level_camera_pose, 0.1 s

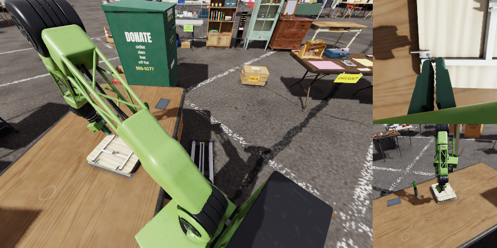R -495 695 600, 30 95 -1, -7 1 -100, 6. Base. Camera 790, 0 71 71, 100 0 0
R376674400530595499493501400006 B500500500

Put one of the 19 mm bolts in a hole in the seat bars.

R376674400530595499493501400000 B471534536
